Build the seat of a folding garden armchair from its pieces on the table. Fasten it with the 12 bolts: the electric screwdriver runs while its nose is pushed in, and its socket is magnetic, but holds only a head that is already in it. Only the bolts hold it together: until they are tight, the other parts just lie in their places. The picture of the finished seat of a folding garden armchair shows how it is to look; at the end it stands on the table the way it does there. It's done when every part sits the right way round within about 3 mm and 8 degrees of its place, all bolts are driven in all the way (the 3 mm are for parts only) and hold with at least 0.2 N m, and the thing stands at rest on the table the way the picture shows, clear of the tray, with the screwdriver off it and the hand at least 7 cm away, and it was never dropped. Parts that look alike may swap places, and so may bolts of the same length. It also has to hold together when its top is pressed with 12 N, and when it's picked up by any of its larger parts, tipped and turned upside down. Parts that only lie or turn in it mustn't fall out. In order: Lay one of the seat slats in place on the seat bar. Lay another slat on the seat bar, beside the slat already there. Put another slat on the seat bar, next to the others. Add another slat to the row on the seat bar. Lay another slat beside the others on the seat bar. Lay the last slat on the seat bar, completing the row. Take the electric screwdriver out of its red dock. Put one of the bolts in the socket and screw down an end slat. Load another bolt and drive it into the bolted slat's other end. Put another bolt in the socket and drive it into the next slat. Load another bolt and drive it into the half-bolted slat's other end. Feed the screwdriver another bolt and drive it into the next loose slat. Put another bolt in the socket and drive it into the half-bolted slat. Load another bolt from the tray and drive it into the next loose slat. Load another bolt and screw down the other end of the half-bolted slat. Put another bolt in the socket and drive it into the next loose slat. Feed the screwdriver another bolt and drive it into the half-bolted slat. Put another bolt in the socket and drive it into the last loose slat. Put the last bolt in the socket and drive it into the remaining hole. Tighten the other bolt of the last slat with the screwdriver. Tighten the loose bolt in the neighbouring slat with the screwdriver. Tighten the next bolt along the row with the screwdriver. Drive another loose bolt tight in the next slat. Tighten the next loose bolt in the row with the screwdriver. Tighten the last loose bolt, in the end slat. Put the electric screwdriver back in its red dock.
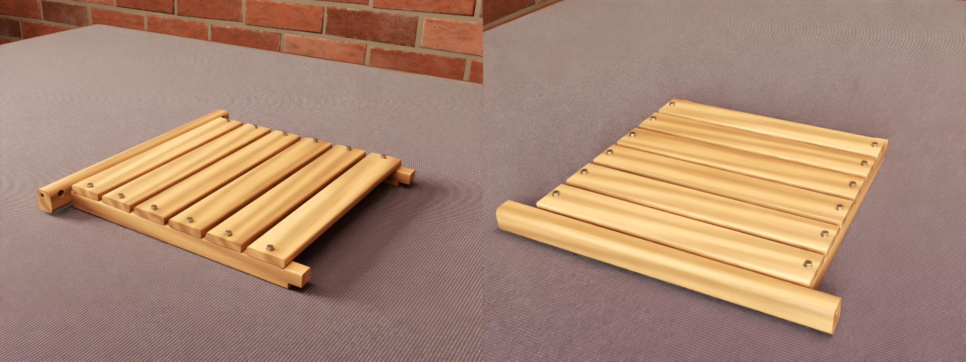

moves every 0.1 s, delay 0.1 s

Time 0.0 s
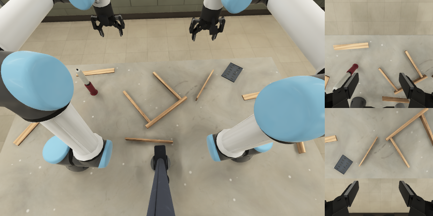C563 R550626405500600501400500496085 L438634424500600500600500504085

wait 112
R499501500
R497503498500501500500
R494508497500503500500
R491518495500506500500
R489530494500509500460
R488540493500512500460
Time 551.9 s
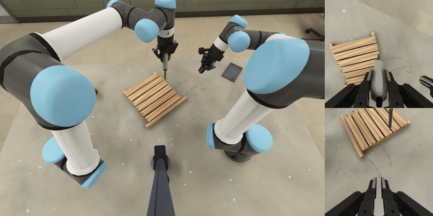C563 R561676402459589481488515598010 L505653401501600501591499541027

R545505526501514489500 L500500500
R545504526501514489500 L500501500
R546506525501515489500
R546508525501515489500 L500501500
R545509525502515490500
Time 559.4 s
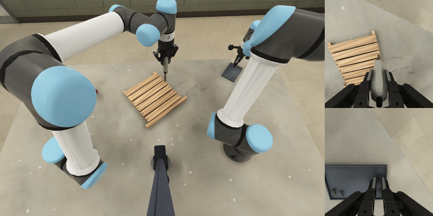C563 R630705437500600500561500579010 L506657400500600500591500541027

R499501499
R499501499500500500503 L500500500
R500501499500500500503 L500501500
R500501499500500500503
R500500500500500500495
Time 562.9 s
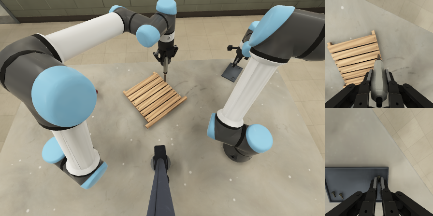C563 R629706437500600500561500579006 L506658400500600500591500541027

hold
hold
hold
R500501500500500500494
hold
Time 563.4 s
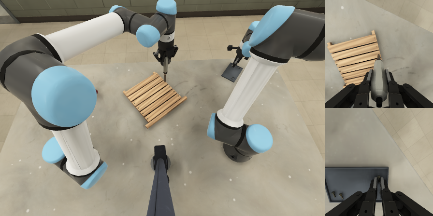C563 R629706437500600500561500579006 L506658400500600500591500541027

hold
hold
hold
hold
hold
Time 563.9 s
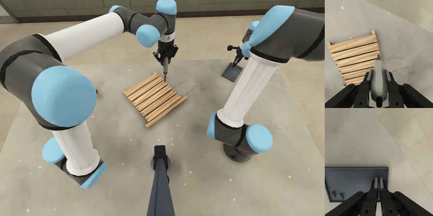C563 R629706437500600500561500579002 L506658400500600500591500541027

hold
hold
hold
hold
hold
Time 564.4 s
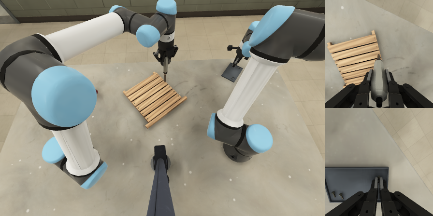C563 R629706437500600500561500579002 L506658400500600500591500541027

hold
hold
hold
hold
hold
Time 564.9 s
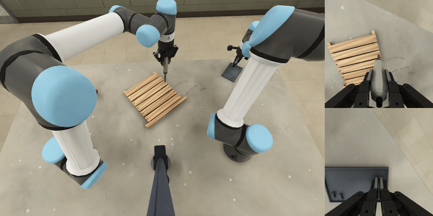C563 R629706437500600500561500579002 L506658400500600500591500541027

hold
hold
L500500500
hold
L500500501
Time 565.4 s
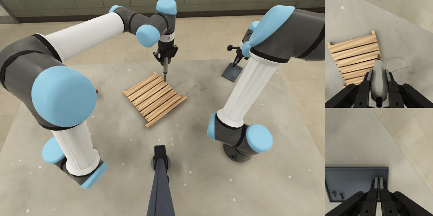C563 R629706437500600500561500579002 L506658400500600500591500541027

hold
L499500501
hold
L499500499
hold
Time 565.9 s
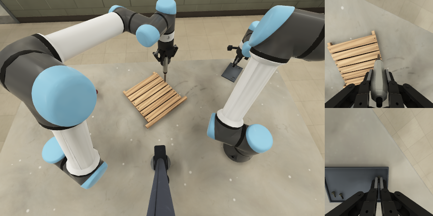C563 R629706437500600500561500579002 L506658400501600500591500541027

L500500499
L501500499
hold
L502500499
L502500500
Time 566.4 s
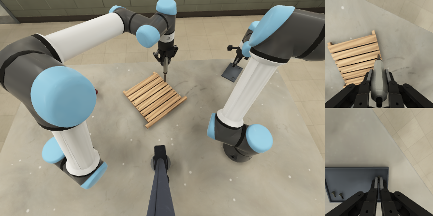C563 R629706437500600500561500579002 L506658400500600500591500541027

hold
L501500501
L501500502
hold
L499500501
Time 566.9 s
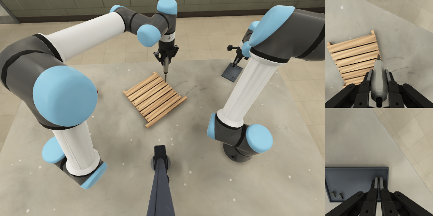C563 R629706437500600500561500579002 L506658400500600500591500541027

L499500501
L499501501
L498500501
hold
L498500499
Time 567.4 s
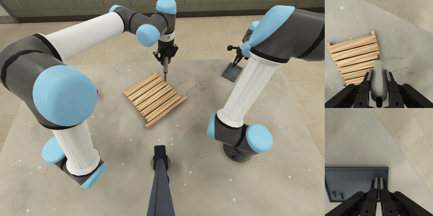C563 R629706437500600500561500579002 L506658400501600500591499541027

hold
L500501499
L501500499
L502500499
hold
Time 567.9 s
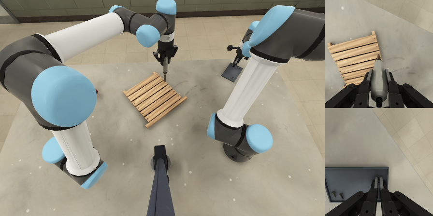C563 R629706437500600500561500579002 L506658400500600500591500541027

hold
hold
hold
hold
hold
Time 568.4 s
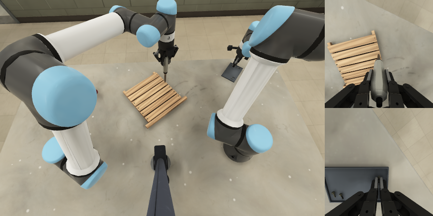C563 R629706437500600500561500579002 L506658400500600500591500541027

hold
hold
hold
hold
hold
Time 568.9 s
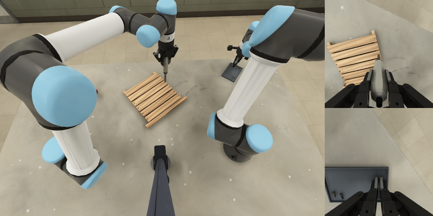C563 R629707437500600500561500579002 L506658400500600500591500541027

hold
hold
hold
hold
hold
